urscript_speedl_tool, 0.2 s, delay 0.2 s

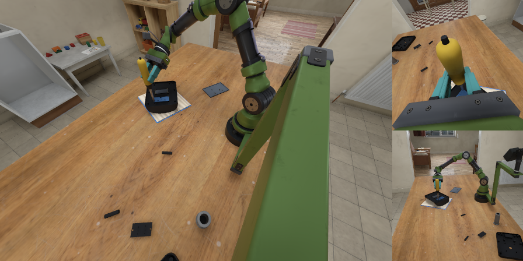R -219 338 536, -48 53 -70, -83 0 56, 33. Camera 537, 0 81 59, 100 0 0

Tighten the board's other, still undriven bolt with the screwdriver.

speedl(in_tool([-0.001, -0.005, 0.002, 0.00, 0.00, 0.00]), a=5)
rq_move(191)
